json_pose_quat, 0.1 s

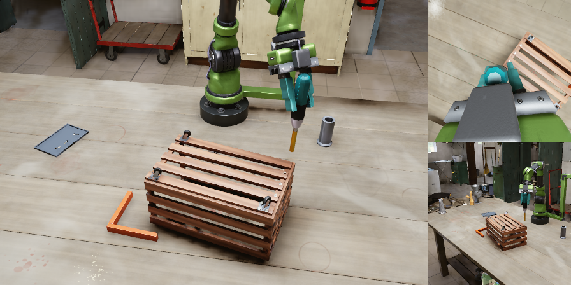R 421 228 322, 42 26 -87, 54 -84 1, 34. Camera 1207 175 805, -78 -14 -61, -16 99 -1
{"arm": {"position": [0.421, 0.228, 0.322], "rotation": [0.067, -0.928, -0.275, -0.244], "gripper": 0.034}}

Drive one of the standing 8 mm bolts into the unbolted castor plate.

{"arm": {"position": [0.452, 0.217, 0.315], "rotation": [0.059, -0.938, -0.223, -0.259], "gripper": 0.000}}
